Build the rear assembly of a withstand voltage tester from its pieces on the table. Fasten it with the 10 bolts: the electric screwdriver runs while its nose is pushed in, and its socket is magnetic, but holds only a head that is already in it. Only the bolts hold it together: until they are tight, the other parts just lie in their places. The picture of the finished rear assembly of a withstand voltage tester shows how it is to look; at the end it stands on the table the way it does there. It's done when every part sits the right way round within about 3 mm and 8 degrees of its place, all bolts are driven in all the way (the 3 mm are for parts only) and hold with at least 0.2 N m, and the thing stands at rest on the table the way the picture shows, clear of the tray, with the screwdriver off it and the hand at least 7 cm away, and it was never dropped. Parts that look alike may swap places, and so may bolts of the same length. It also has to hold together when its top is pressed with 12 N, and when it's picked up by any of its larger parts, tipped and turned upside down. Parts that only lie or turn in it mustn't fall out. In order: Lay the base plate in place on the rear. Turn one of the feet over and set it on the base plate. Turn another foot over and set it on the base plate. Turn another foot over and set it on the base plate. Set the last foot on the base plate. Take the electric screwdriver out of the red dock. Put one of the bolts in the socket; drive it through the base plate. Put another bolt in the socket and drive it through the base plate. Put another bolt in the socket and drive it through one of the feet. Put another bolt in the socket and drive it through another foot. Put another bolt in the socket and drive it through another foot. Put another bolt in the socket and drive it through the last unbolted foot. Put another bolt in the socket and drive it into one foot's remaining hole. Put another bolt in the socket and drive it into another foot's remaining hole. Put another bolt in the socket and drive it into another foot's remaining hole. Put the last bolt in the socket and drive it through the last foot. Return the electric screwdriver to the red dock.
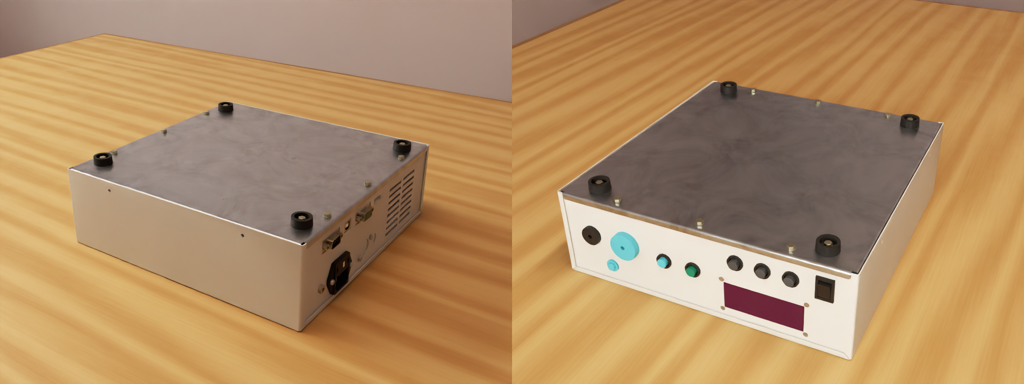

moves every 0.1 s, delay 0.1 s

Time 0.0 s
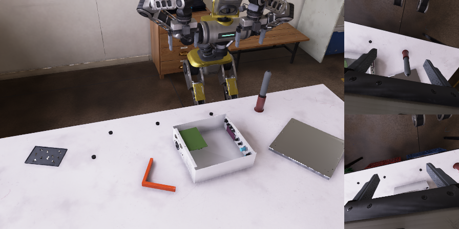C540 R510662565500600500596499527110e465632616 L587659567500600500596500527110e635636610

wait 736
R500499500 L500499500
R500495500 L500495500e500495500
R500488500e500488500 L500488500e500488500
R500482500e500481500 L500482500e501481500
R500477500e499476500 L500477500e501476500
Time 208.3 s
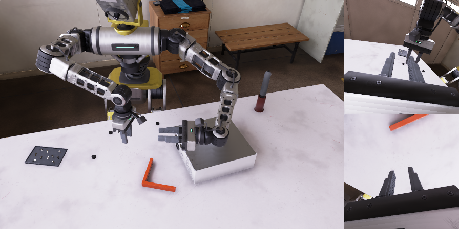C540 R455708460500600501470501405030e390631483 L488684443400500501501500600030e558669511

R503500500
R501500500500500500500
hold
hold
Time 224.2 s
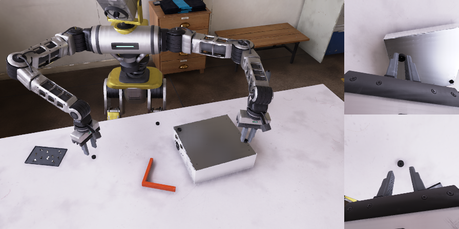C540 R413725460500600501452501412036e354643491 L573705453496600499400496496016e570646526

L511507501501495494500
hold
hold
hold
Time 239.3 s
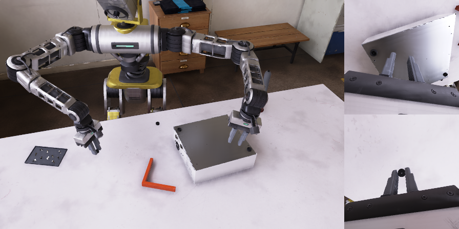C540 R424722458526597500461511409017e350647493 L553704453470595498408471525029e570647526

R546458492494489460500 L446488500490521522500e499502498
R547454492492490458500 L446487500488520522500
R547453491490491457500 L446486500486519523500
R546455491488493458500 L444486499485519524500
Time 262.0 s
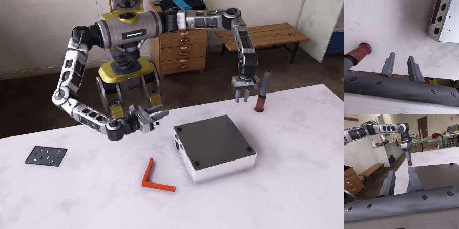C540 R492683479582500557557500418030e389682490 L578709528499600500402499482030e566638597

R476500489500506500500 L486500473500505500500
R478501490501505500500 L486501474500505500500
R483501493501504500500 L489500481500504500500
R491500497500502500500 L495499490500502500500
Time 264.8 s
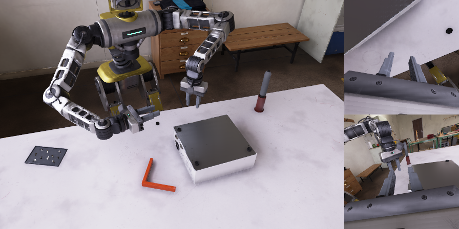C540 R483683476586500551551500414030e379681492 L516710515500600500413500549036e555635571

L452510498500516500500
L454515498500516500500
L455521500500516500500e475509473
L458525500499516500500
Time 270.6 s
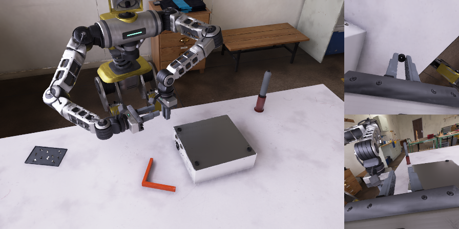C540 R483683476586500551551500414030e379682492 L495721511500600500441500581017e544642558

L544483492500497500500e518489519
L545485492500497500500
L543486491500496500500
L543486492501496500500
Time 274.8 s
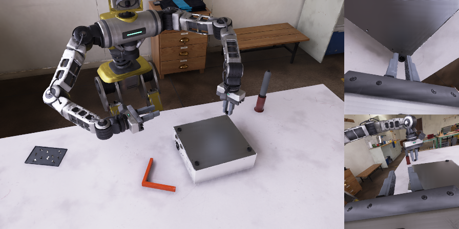C540 R483683476586500551551500414030e379681492 L559707500500600501428499569017e555641571

L501512501
L500514501
L500514501
L500510501
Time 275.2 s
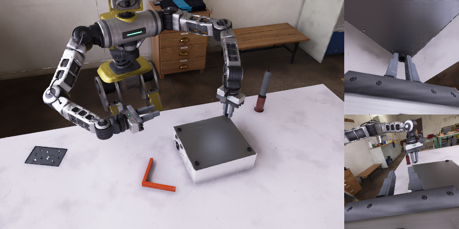C540 R483683476586500551551500414030e379681492 L559713501500600501428499569017e555643571

L500507500
L500504500
L500502500
hold
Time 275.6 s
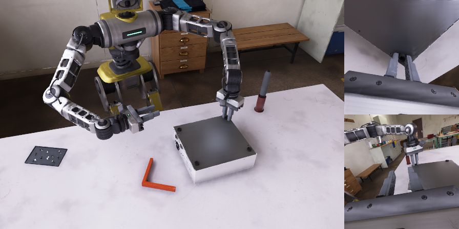C540 R483683476586500551551500414030e379681492 L559715501500600501428499569017e555644571

hold
hold
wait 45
L500500500500500500515
L500500500500500500513
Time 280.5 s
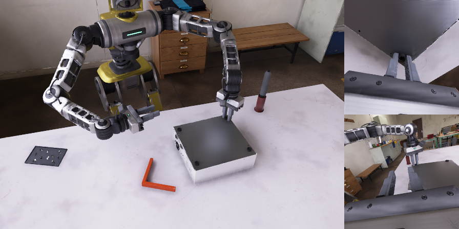C540 R483683476586500551551500414030e379681492 L559715501500600501428499569032e555644571

hold
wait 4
L500499500
L501495501
L501490501
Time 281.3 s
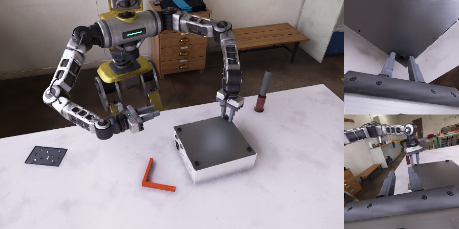C540 R483683476586500551551500414030e379681492 L559715501500600501428499569030e555644571

L503484503500497500520e502488505
L507479506500493500500
L514473511500487500500
L520470516500482500500
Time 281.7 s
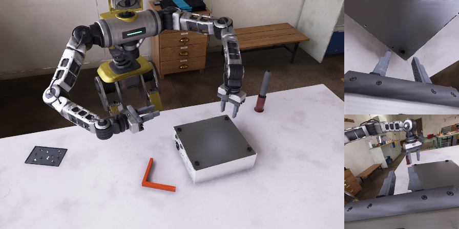C540 R483683476586500551551500414030e379681492 L562705504500600501420500561050e557638574

L524468519500479500500
L526469521500477500500
L528470523500477500500
L530472525500476500500
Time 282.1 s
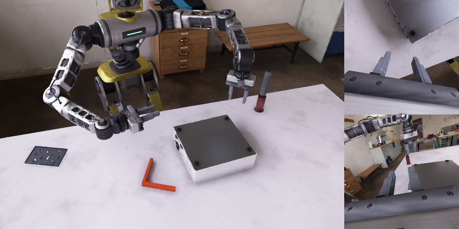C540 R483683476586500551551500414030e379681492 L574691513500600500405500530050e561632584

L531473526500476500500
L530475525500477500500
L530475524500477500500
L531474524500476500500
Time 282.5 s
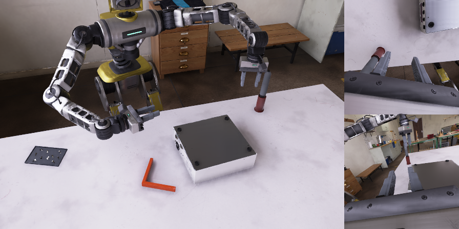C540 R483683476586500551551500414030e379681492 L587680524500600499400500494050e563629592

L532476524500476500500
L532482525501477500500
L531489524501478500500
L530494523500480499500
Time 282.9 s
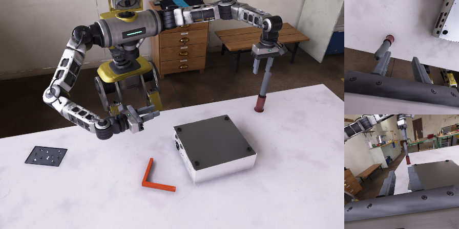C540 R483683476586500551551500414030e379681492 L601671535499600500409499459050e563627596

L524497519500484499500
L515499513500490500500
L508500507500495500500
hold
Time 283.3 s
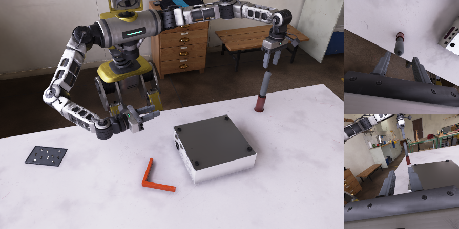C540 R483683476586500551551500414030e379681492 L608671541500600499417499445050e564627597

hold
hold
hold
hold
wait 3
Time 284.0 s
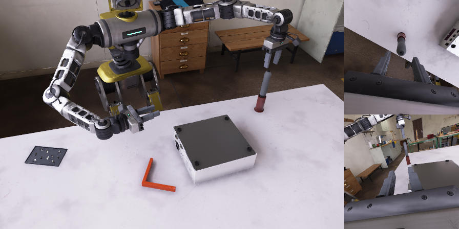C540 R483683476586500551551500414030e379681492 L609671541500600499417500444050e564627597

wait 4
L500502500
L500506500
L501513501e500501502
L501521500
L500527499
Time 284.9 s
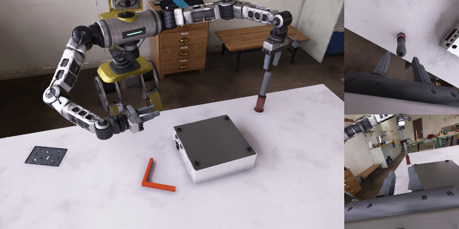C540 R483683476586500551551500414030e379682492 L609675542500600499417500444050e564628598

L499532500
L498533501
L498532501
L499529502500500500490
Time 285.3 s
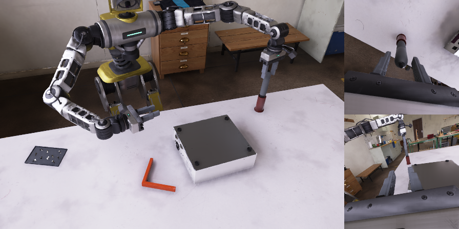C540 R483683476586500551551500414030e379682492 L608689541500600499417500444050e566634600

L500523502
L500516501
L500510500
L500506500
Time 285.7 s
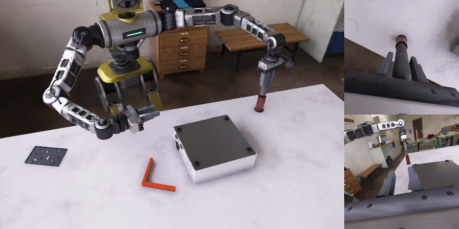C540 R483683476586500551551500414030e379682492 L608698542500600499417500444040e566637601

L500504500
hold
hold
L500503501501500500460
hold
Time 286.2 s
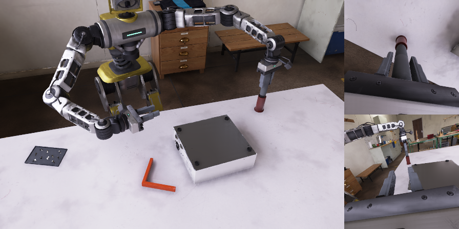C540 R483683476586500551551500414030e379682492 L608699542500600499417500444040e566637601

L500503500
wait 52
L500501500
L500498501
L500491500
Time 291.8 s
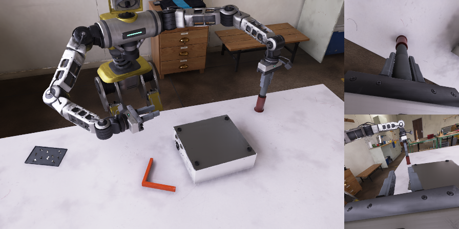C540 R483683476586500551551500414030e379682492 L608699542500600500417500444030e566637601

L500483500
L500473499
L501466499
L501458499
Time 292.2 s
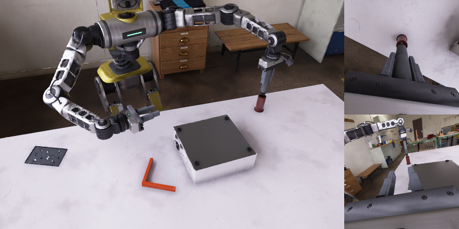C540 R483683476586500551551500414030e379682492 L608688542500600500417500444030e566633600

L500452499
L500455499
L500463499
L500473500
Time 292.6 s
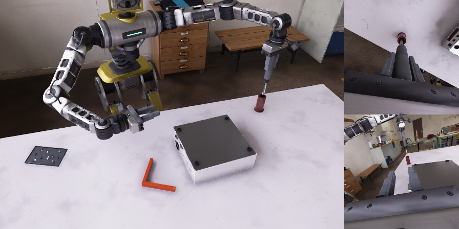C540 R483683476586500551551500414030e379682492 L609670542500600500417500444030e563627597

L499481500
L500490500
hold
L500499501
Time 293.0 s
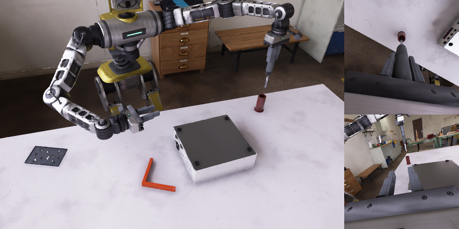C540 R483683476586500551551500414030e379682492 L608664542500600500417500444030e562625595

hold
hold
hold
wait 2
R498500499 L499499498 B504500494
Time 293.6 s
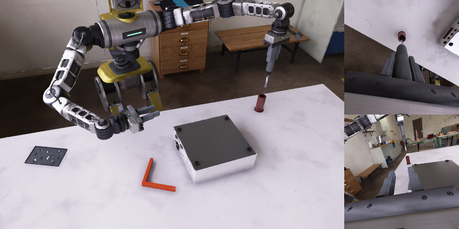C540 R483683476586500551551500414030e379682492 L608665542500600500417500444030e562625595

R493500498500502500500 L496499490499501500500 B514500480
R483501493500504500500 L492500475500504500500 B527499463
R475502490500506500500 L487500463501506500500 B538498449
R475501493501506500500 L484500463501506500500 B544498441
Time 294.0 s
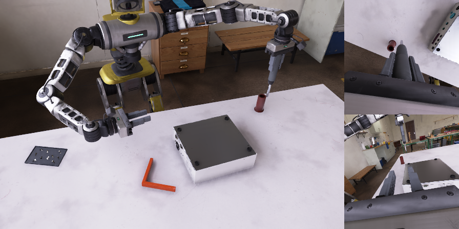C540 R469683461593500537537500407030e367681492 L603665507499600500410499457030e563625565

R481500497500504500500 L486499475500505499500 B543498441
L494499490 B538498448
R503499502500499499500 L503498505499499500500 B528499461
R514499502500497499500 L513498519499496500500 B515499478
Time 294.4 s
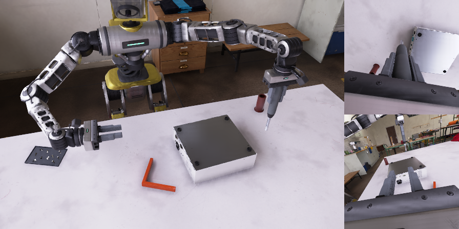C540 R450683442598499519519500402030e356680492 L591665460500600500403500476030e560625525

R524498502500494500500 L521498531499494500500
R527498503500494500500 L522497534499494501500
R521500502500495500500 L517498526500495501500e515497524
R511501500 L509499513
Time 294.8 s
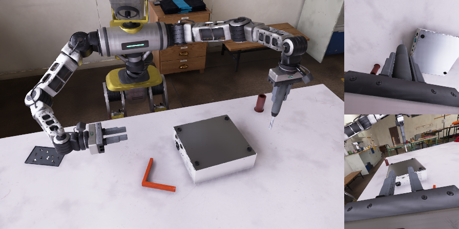C540 R460682443596499527527500404030e364682487 L599665472500600499405499469030e568624536

hold
L500499501
L500499501
hold
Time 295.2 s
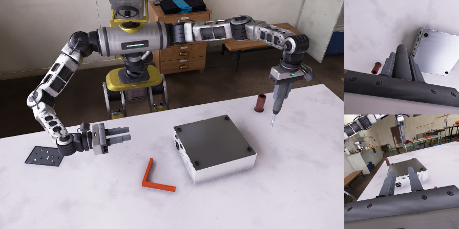C540 R460683442596499526526500404030e365682487 L599665472500600500405499469030e569624537

hold
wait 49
R500500500500500500479
R497500501501500502500 L496499500
R492501502503501504500 L491499501500499500500
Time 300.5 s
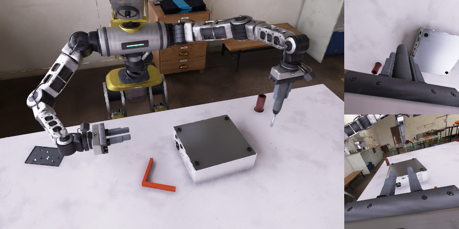C540 R460683442596499526526501404008e364682487 L599665472500600500405499469030e569624537

R481502504506502509500 L480498502500498500500
R470503506509502514500 L469498502500498500500
R462503507512502518500 L461498502500497500500
R457506509514503521500 L456497502500497500500
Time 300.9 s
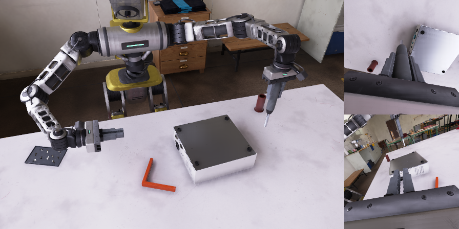C540 R448684445596516524521519404008e354674490 L586664473500600500406500465030e572623543

R453505510515505522500 L452497502500497501500
R449505511515507523500 L450497503500496501500
R449505510514508523500 L449497503500496500500
R452504509513508522500 L448498503500496500500e496491498
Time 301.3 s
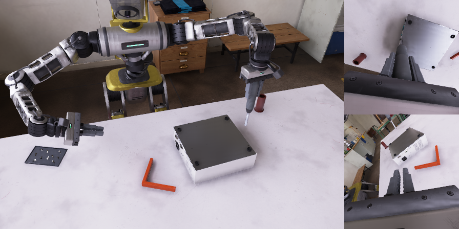C540 R429686449589540522504541409008e341661499 L567664474500600499408500461030e572622545

R453504509512509521500 L447498502500496501500
R452505510511511521500 L447498502501496501500
R450505511511513522500 L448499502501496500500
R448504510511514522500 L448499501500496500500
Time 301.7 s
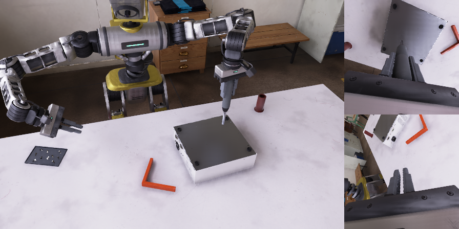C540 R405689453573567517470553421008e333652509 L541663474500600500411500455030e569618540

R451508508509515521500 L449499501500496501500e485488485
R457514506507516520500 L450500502500497501500
R463522505506517520500 L450499502500497500500
R467529505504518519500 L449498501500496500500
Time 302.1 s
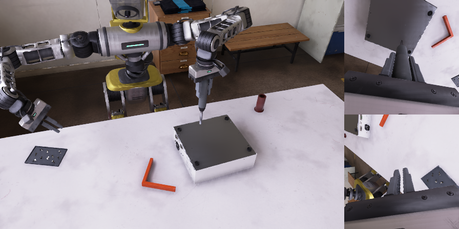C540 R385695456552585511436547439008e329647517 L519664475500600500413500450030e562613533

R469537503503519519500 L449497501500496500500
R468542503502520519500 L449497503500496500500
R469543504501520519500 L449497502500496501500e471487482
R471540505501519519500 L449498501500496501500
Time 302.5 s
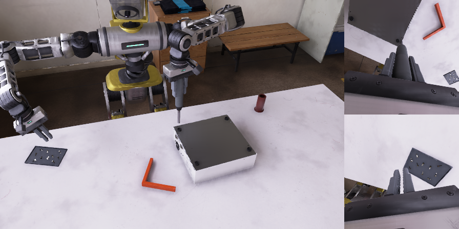C540 R371713457527596502410526464008e328645521 L496663475500600500417500445030e550608524

R474536505502518517500 L449498501500496500500
R476532504501516515500 L448497502500496500500
R481525503501512512500 L449497503499497500500
R489516502501508508500 L453498503499497500500
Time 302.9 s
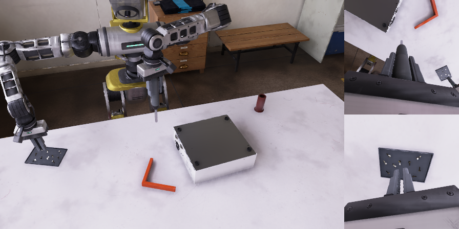C540 R361727459505600500401504487008e328647520 L473662476500600500420500440030e533605516

R495508501500504504500 L458498503500497501500
L463498502500497501500
L472498501
L482498501500498500500
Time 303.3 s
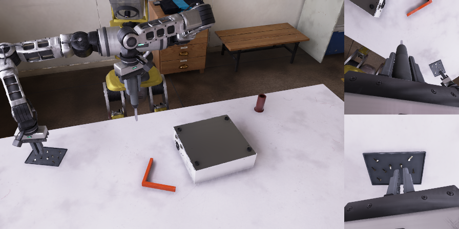C540 R359729459501600500400501491008e329647519 L457662477500600500423500437030e520604512

L491498500
hold
hold
hold
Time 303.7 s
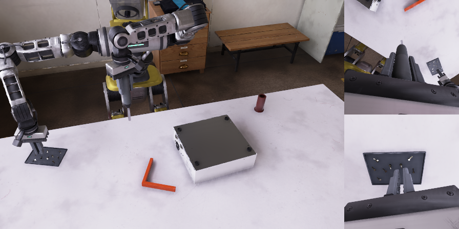C540 R359729459501600500400501491008e329647519 L455662477500600500423500436030e518603511

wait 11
R500502501
R500503501
R499505501
R499507500501501501500
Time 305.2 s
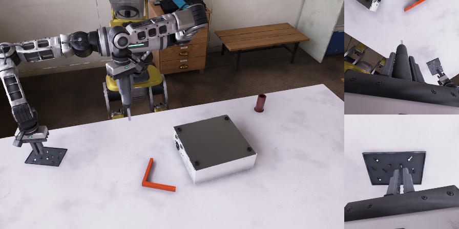C540 R359730460501600500400501491008e329648519 L455662477500600500423500436030e518604511

R499508501
R499508501500501500500
R500506501
R500504501
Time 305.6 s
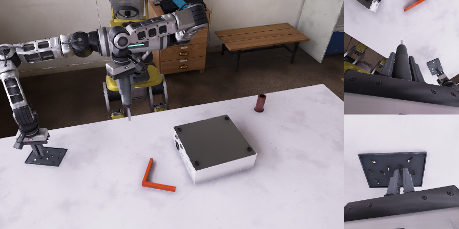C540 R359733460500600501400501492008e329649518 L455662477500600500423500436030e518604511

hold
hold
hold
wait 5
R500502500
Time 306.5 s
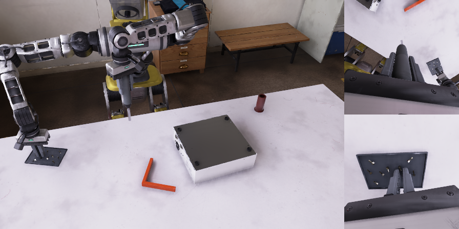C540 R359734460500600501400501492008e329649518 L455662477500600500423500436030e518604511

hold
R501503501
hold
R501502501
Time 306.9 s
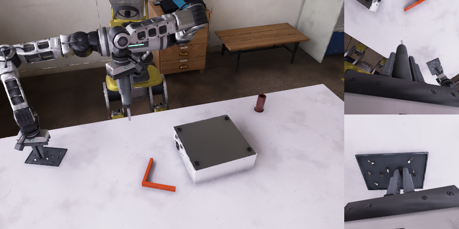C540 R359735460500600501400501492008e329649518 L455662477500600500423500436030e518604511

R500502501
R500503500
R500502500
R500500500
hold
